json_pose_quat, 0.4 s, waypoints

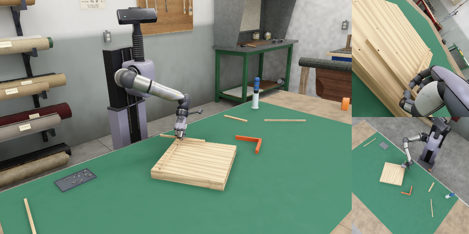R 520 -234 48, 0 0 -100, 30 -96 0, 0, tips 16 31 90, 16 47 91, 5 37 53, -8 36 47. Base. Camera 1250 -1227 654, -57 74 -37, 80 59 -4
{"arm": {"position": [0.520, -0.234, 0.048], "rotation": [0.001, -0.989, -0.149, 0.001], "gripper": 0.000, "thumb": [0.016, 0.031, 0.090], "index": [0.016, 0.047, 0.091], "middle": [0.005, 0.037, 0.053], "ring": [-0.008, 0.036, 0.047]}, "base": [0.000, 0.000, 0.000]}

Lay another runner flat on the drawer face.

{"arm": {"position": [0.598, -0.213, 0.046], "rotation": [0.001, -0.993, -0.120, 0.003], "thumb": [0.017, 0.036, 0.088], "index": [0.017, 0.044, 0.089]}}
